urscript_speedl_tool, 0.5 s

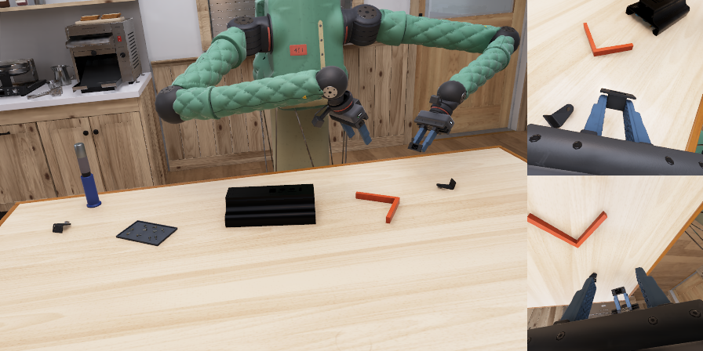R 247 430 1241, 42 85 31, -53 -5 85, 60. L 464 519 1354, -60 69 -42, -56 2 83, 25. Base. Camera 635, -3 39 92, 100 8 0

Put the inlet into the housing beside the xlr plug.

speedl(in_tool([-0.072, -0.014, 0.025, -0.02, -0.17, -0.17]), a=5) # right
rq_move(115) # right
speedl(in_tool([0.198, 0.026, 0.118, 0.04, 0.48, -0.08]), a=5) # left
rq_move(255) # left
set_base([0.000, 0.000, 0.000])
